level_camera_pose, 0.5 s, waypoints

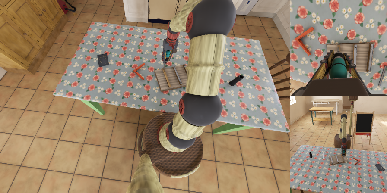R 171 704 639, -1 100 1, 97 1 24, 34. Base. Camera 1632, 0 91 40, 100 0 0
R543676410499600501597501524034 B500500500

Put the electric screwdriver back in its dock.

R543676410500600501597500524000
